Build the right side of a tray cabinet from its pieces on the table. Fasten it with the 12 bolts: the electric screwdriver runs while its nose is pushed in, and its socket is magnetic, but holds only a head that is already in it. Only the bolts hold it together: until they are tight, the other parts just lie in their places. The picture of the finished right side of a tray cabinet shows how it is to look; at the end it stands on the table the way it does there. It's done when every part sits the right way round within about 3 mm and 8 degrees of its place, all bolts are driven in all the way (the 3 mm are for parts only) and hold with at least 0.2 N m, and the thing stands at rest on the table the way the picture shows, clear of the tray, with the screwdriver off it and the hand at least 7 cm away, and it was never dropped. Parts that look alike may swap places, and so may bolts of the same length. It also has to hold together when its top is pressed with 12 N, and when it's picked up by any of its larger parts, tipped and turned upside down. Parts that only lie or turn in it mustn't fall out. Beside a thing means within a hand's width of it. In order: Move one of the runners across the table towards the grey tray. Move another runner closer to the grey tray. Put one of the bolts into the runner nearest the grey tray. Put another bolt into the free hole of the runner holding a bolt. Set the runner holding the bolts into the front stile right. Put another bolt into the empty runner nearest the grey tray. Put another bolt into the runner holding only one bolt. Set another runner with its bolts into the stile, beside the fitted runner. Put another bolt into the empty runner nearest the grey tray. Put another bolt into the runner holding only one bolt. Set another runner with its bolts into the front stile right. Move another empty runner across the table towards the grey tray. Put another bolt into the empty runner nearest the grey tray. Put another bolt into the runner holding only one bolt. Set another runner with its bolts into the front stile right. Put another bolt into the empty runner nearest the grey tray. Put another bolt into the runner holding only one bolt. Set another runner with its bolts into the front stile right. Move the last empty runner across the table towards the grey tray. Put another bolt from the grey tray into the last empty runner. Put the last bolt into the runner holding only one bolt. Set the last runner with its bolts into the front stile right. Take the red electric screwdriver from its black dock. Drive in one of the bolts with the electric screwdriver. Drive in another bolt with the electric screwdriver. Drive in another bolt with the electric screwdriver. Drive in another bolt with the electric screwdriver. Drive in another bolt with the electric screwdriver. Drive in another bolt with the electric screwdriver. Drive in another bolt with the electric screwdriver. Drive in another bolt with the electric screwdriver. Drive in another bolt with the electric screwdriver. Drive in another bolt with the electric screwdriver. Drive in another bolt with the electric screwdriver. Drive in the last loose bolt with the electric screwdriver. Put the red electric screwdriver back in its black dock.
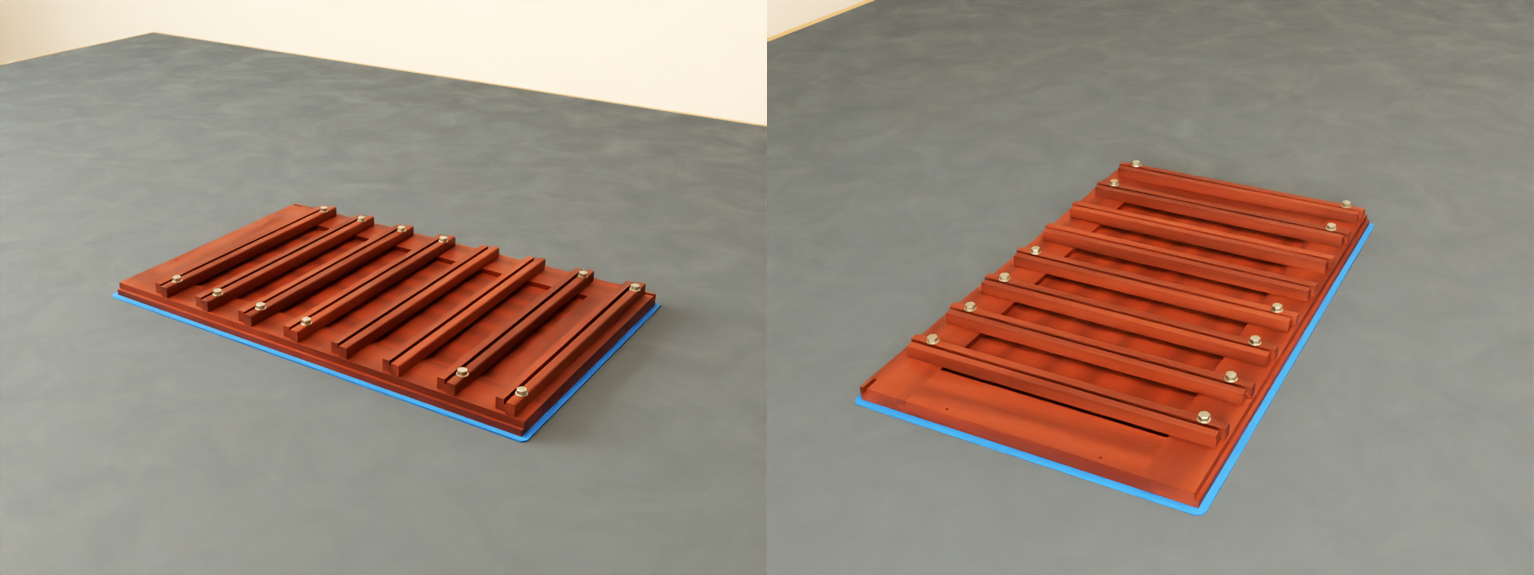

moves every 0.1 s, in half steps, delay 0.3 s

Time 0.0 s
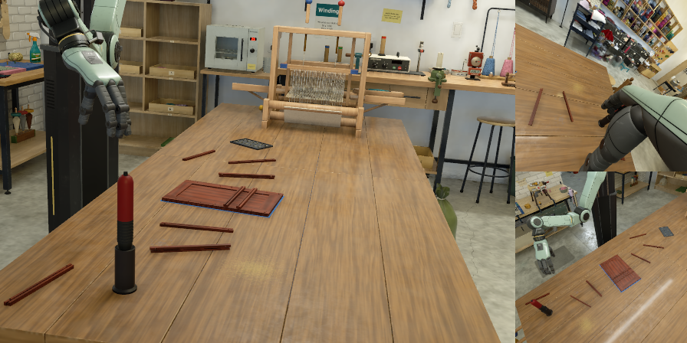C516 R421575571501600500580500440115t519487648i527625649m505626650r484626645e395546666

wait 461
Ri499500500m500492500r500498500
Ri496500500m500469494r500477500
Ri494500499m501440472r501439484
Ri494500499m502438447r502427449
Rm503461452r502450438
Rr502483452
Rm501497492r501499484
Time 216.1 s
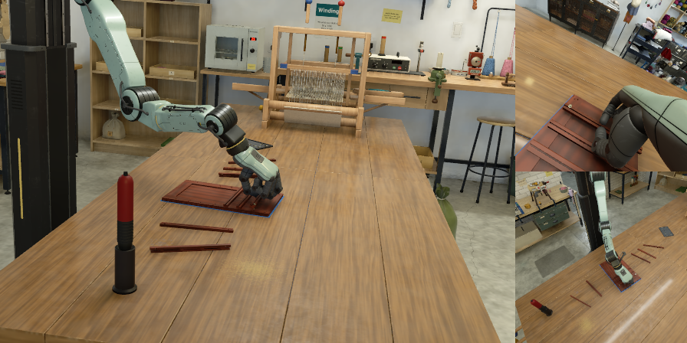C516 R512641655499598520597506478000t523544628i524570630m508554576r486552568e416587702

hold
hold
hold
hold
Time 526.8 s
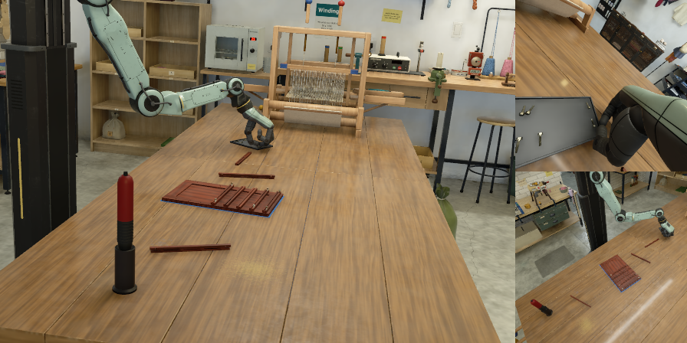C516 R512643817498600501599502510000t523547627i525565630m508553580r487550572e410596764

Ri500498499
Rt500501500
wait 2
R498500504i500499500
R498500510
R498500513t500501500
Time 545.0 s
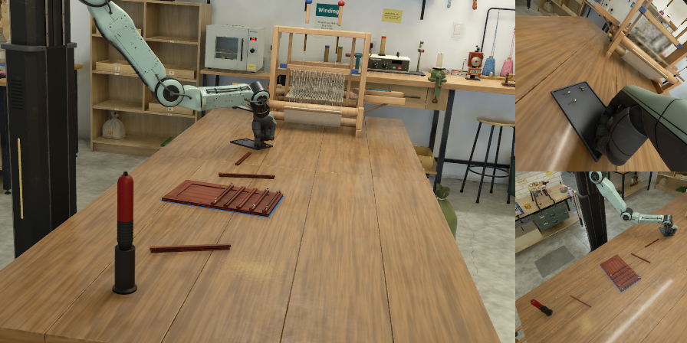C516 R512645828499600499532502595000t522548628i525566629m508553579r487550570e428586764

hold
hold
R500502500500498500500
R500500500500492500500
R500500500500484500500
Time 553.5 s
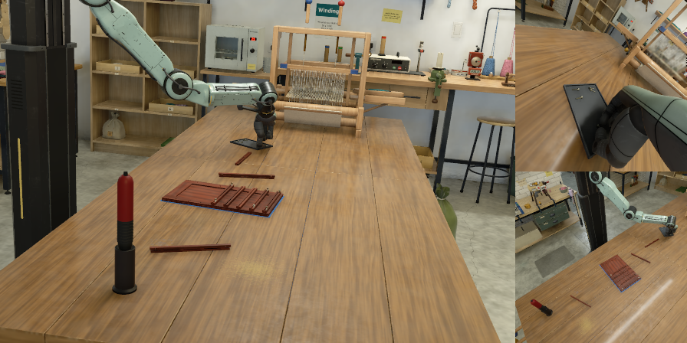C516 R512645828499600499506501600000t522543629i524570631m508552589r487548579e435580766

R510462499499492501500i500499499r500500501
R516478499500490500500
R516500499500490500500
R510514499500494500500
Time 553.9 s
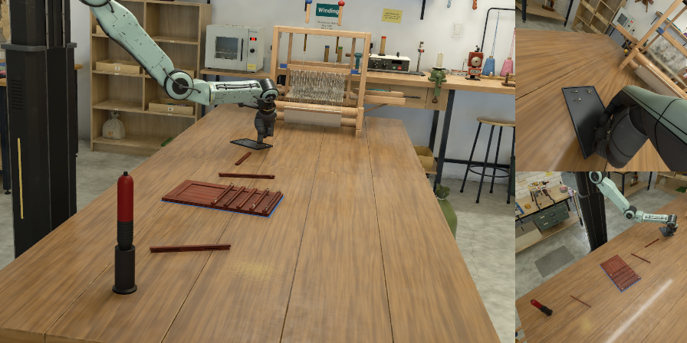C516 R512641828499600498505502600000t522543629i524571631m508552589r487548579e436579766

R503520500
R499514499
hold
hold
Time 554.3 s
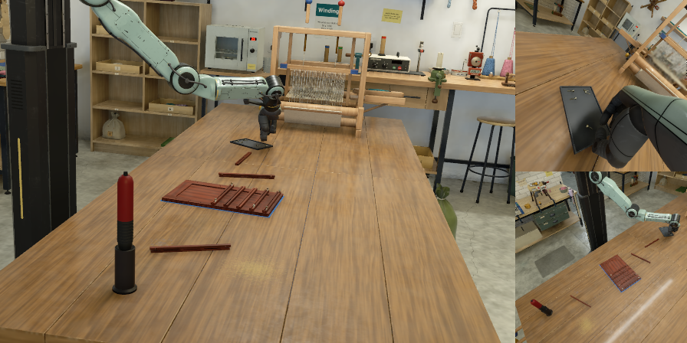C516 R515639828499600498499502600000t522543629i524570631m508552589r487548580e441574767

hold
hold
hold
hold
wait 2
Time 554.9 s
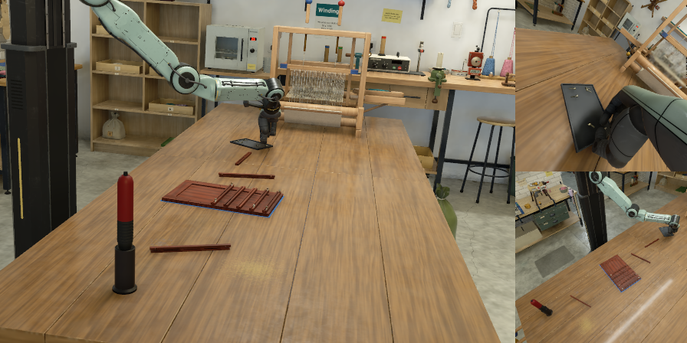C516 R515641828500600498499502600000t522543629i524570631m508552589r487548580e441574767

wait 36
R500500500500498500500
R493502501500496500500
R483506502501492501500
R482512501501492501500
R487514501500494500500
R493514501
R499512501
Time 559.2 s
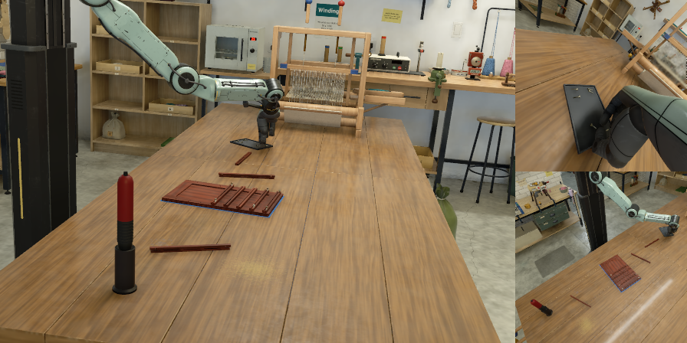C516 R513642828499600498495502600000t522543629i524570631m508552589r487548580e440575767

R500508500
hold
hold
hold
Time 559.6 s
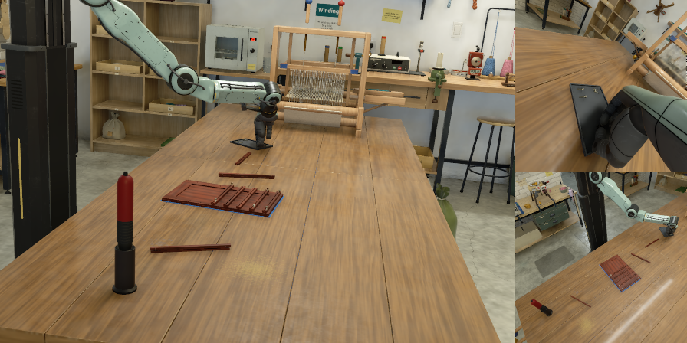C516 R511645828499600498493502600000t522543629i524570631m508552589r487548580e440575767

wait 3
Rt500503498i500498499m500500499r500501499
Rt501503498m500500496r500500496
Ri501497499
Ri500498500m500500496r500500496
Rt500501500i500499500m500500496r500500497
R500500500t500501500i500499500m500500496r500500497
Rt500502500m500500496r500501497
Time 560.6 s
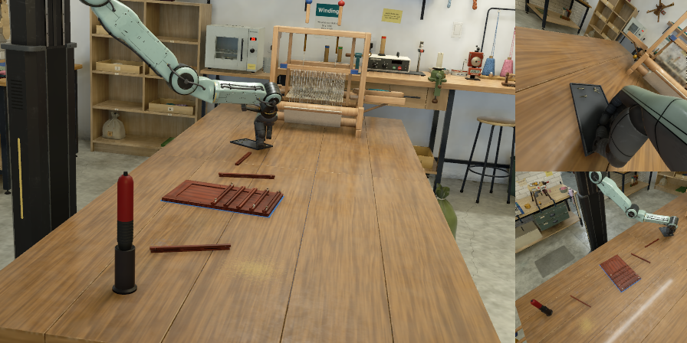C516 R511645828499600498493502600000t522546627i525568629m508552586r487548577e440575767

Rm500500497r500501497
Ri500499500m500501497
Rt500501500r500501498
hold
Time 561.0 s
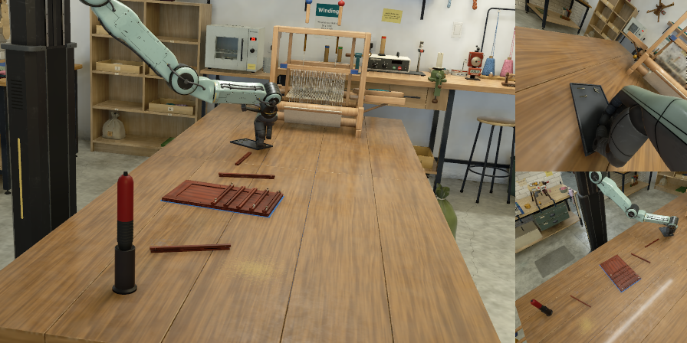C516 R511645828499600498493502600000t523547627i525566629m508553581r487549572e440575767

Rt500501500i500499500
hold
hold
hold
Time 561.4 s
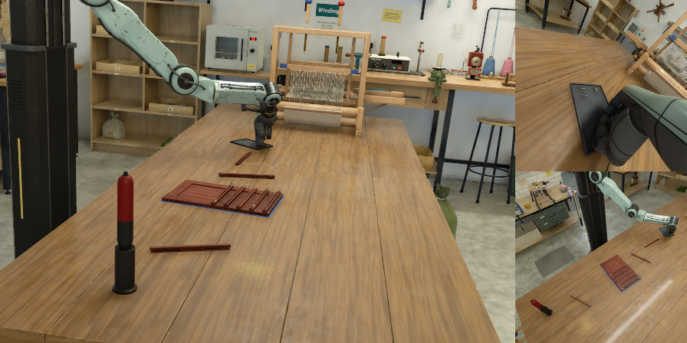C516 R511645828499600498493502600000t523548627i525566629m508554579r487550570e440575767

Rt500502500
hold
hold
Ri500498500
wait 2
Rt500502499
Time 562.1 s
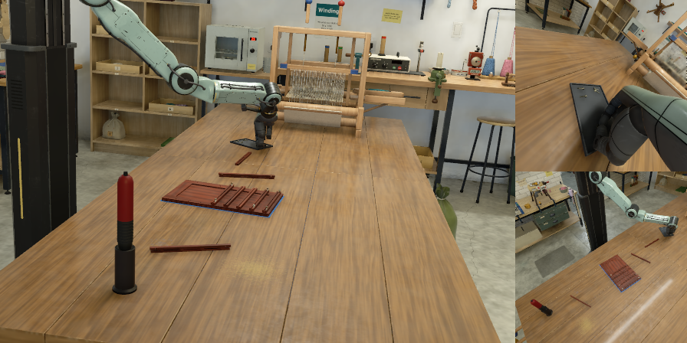C516 R511645828499600498493502600000t523548628i525566629m508554579r487550570e440575767

hold
R500500500
hold
hold
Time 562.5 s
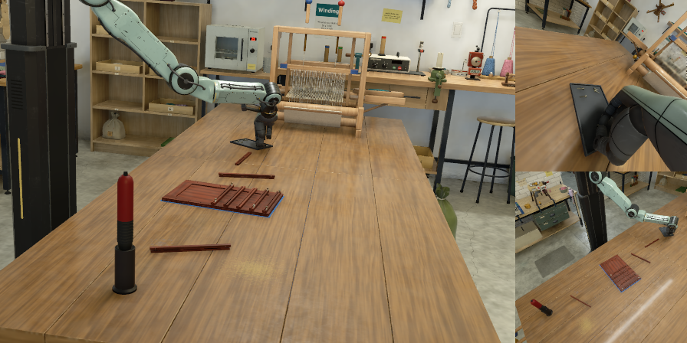C516 R511645828499600498493502600000t522548628i525565630m508553579r487550570e440575767

hold
hold
hold
hold
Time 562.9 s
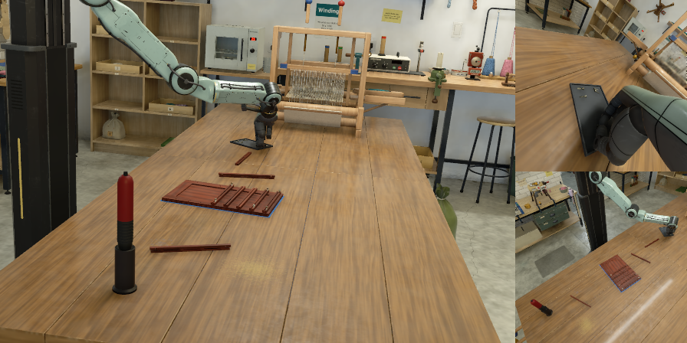C516 R511645828499600498493502600000t522548628i525565630m508553579r487550570e440575767

Rt500501500i500499500
Rt500499500i500501500
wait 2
Rt500498500i500502500
Rt500498500i499503500
Rt500497500i499504500
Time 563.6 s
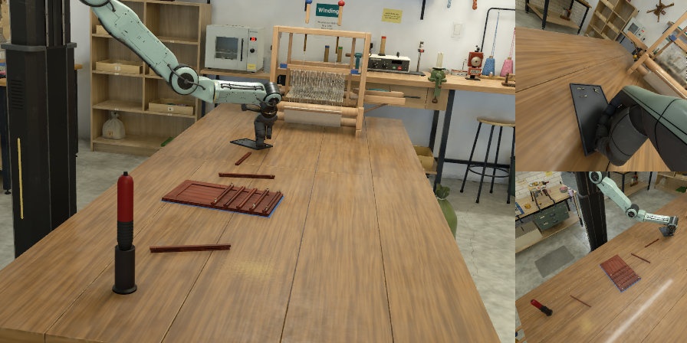C516 R511645828499600498493502600000t522547628i525566630m508553579r487550570e440575767

hold
Ri499503500
hold
hold
Ri500499500
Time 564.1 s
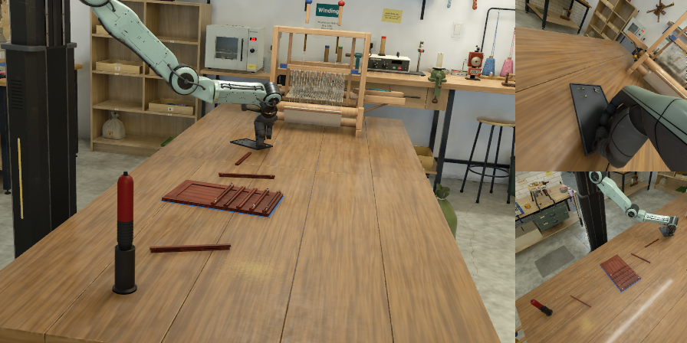C516 R511645828499600498493502600000t522544628i524570630m508553579r487550570e440575767

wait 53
R500498500
R500490500
R499478499m500499504r500499503
R497474500493510507500t500499500i500500501m500499507r500499506
R496476501484524515500m500500507r500499507
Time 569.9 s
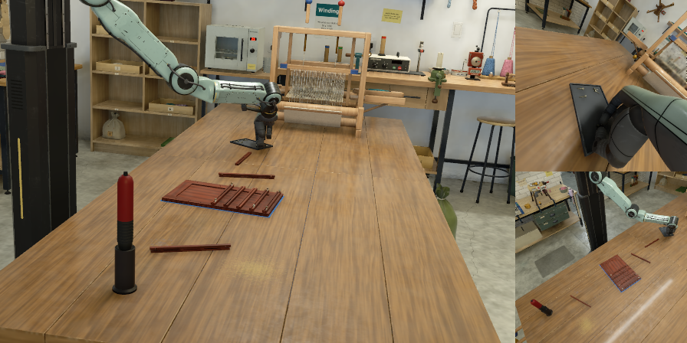C516 R511644828499600498493502600000t522544628i524570630m508553579r487550570e440575767

R496478501477534522500m500500503r500499506
R496478501474540525500t500499500m500500503
R494480503473544523500r500500502
R493482501471546519500i500501500m499500503r500500501
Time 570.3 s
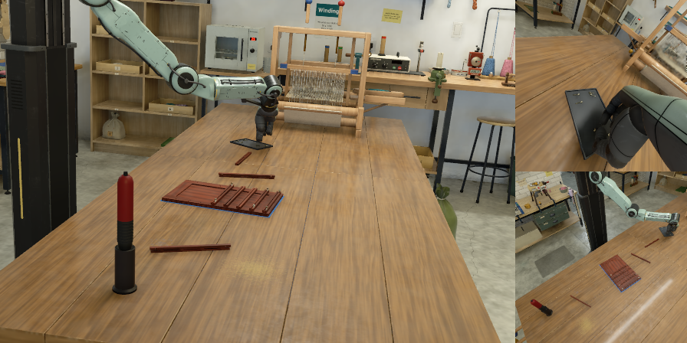C516 R510640828491599491504509599000t522543628i524570631m508553585r487549576e440575769

R494486500473548515500m499500503r500500501
R494486500474548514500
R494490500474550511500m500500501
R497492500473550506500t500499501
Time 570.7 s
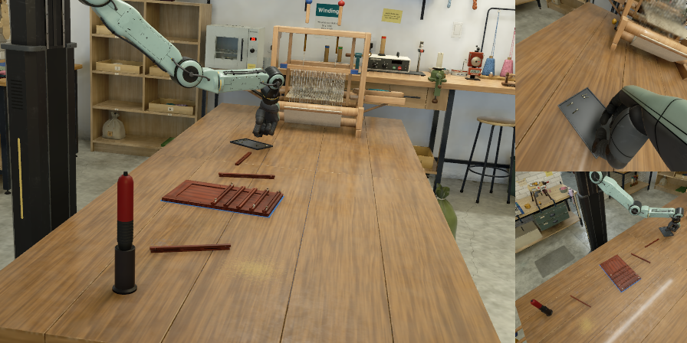C516 R508635827467592477537535586000t522542628i524571631m508552589r487548579e442569775

R497492500474550502500
R496494498476552501500t500499500
R496496498476552498500
R497498497478552494500
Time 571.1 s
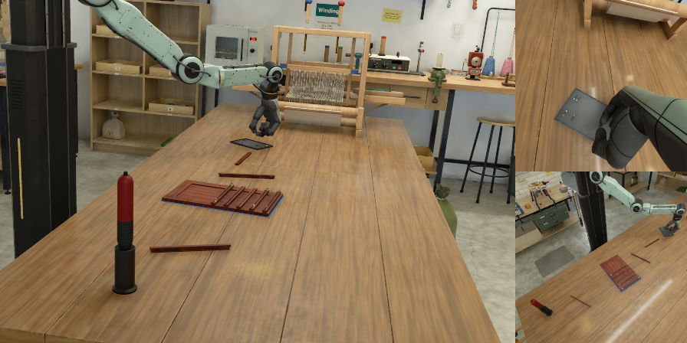C516 R507633827452584475563552557001t522542629i524571631m508552590r487548580e442567779

R496500498479552490500
R496502498479552490500
R499502499481552485500
R500504497482550481500
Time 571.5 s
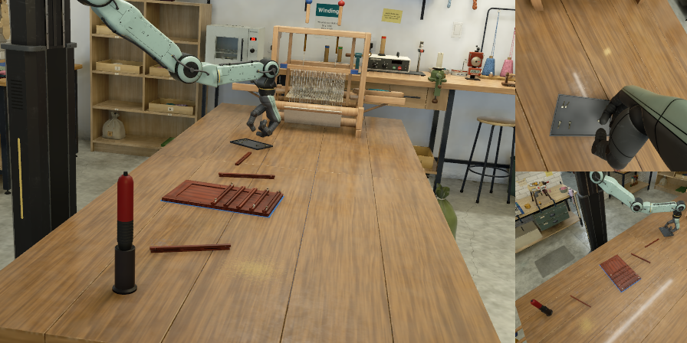C516 R506632827447583482581556518001t522541628i524571631m508552590r487548580e439568782

R499506496484550480500
R497508497485550478500
R497510497486550477500
R497512497488548473500
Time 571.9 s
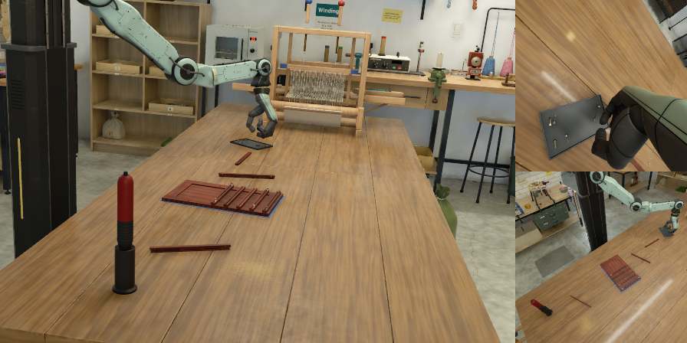C516 R506633826453588492586545477001t522541628i524571631m508552590r487548580e435570785

R497510497488548470500
R496508498491548470500
R499502499492546466500
R497498497494544464500
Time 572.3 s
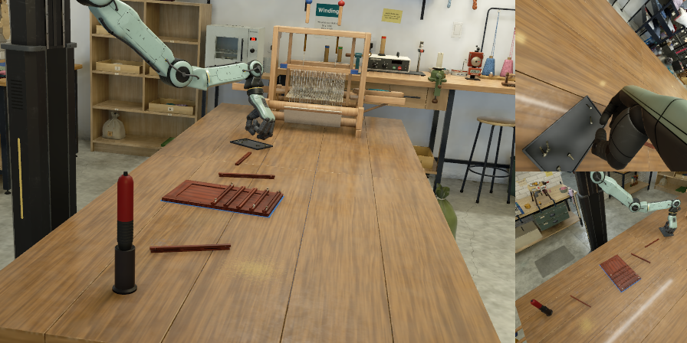C516 R506636825467594498580527446001t522541628i524571631m508552590r487548580e432572787

R497500497495538469500
R497508500495530474500
R497520500496520484500
R500528500
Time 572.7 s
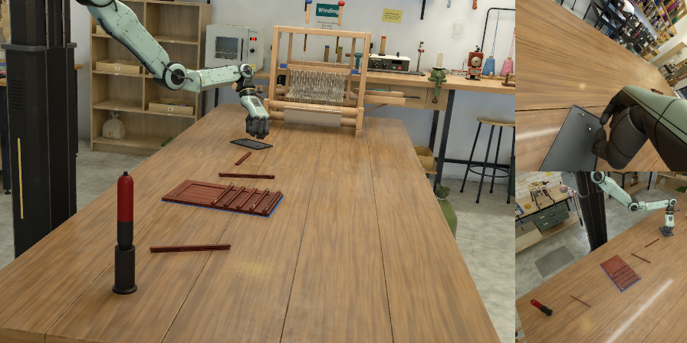C516 R507636825492600501560506420001t522541628i524571631m508552590r487548580e426575789

R501522499
hold
hold
R500500500
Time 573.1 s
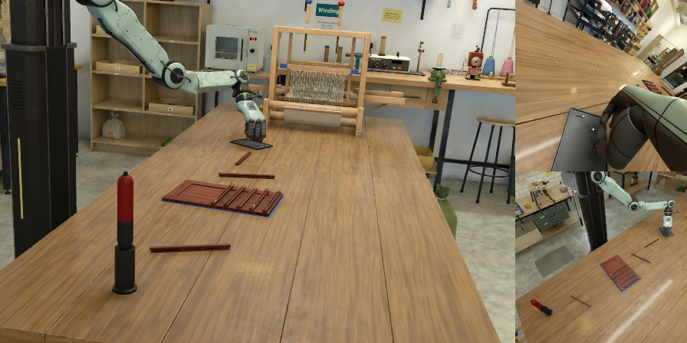C516 R507641825501600499550499413001t522541628i524571631m508552590r487548580e425574792

hold
hold
hold
hold
hold
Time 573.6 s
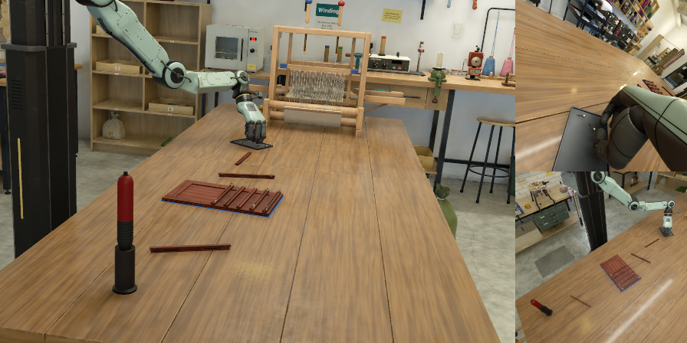C516 R507641825501600499550499414001t522541628i524571631m508552590r487548580e425574792

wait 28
R506502503
R514506509
R515510510
R511512509
R507514504
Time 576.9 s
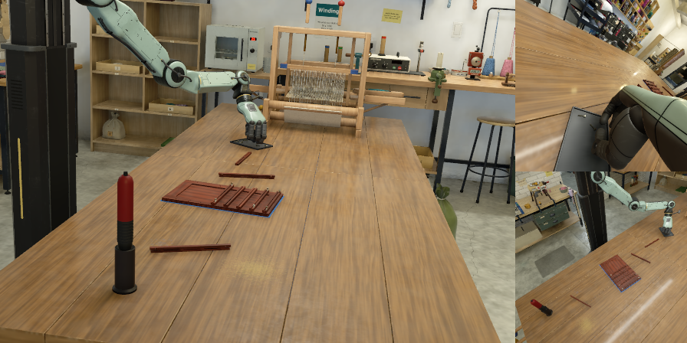C516 R508642825501600499550499414001t522541628i524571631m508552590r487548580e426573792

R501514501500500497500
R500508500
hold
hold
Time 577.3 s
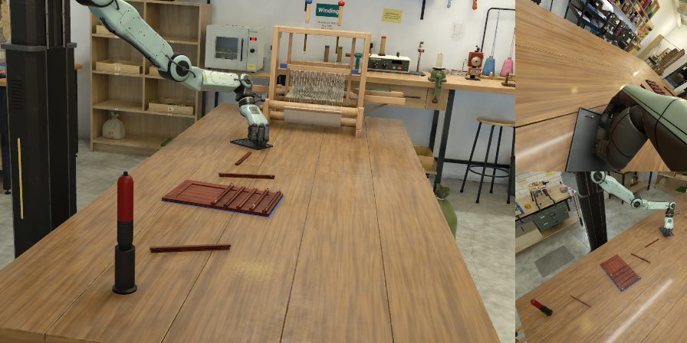C516 R510645827501600499550498413001t522541628i524571631m508552590r487548580e429568795

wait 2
Ri499500500
hold
Rt500502499i500498499m500500499r500500499
R499502499t501505498i501496498m500500496r500500497
Rt501506498i501495498r500500496
R500502500m500500496
Rt500503499i500497499m500500496r500500497
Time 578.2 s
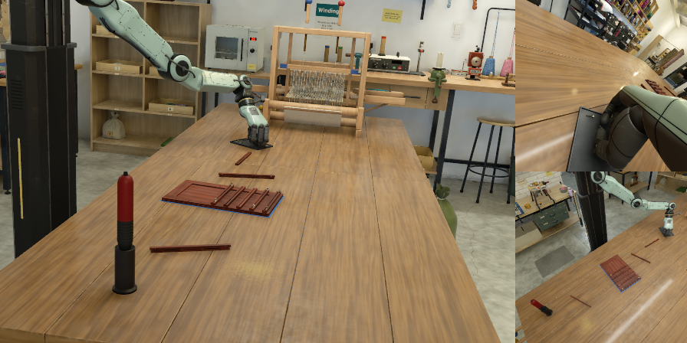C516 R510645827502600499550498414000t522542628i524571630m508552589r487548579e429568795

Rt499497502i499503502m500500503r500500504
Ri499502503m500500505
Rt500498502i500502502r500500504
Rt500503499i500498499m500501500r500501499
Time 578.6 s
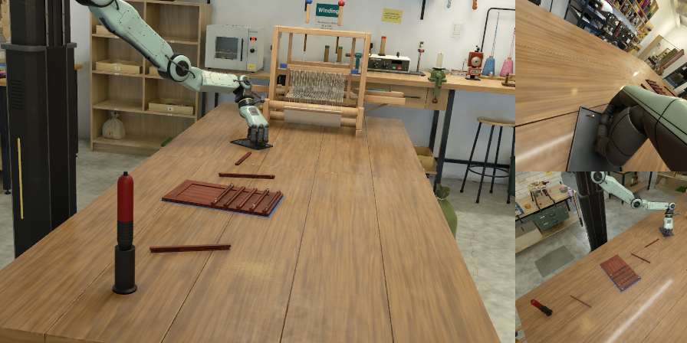C516 R510645827502600499550498414000t523547626i525566628m508552584r487548575e429568795

Rt501506498i501496498m500500496r500500496
Ri501495498
Rm500500496r500500497
Rt500503499m500500496r500500497
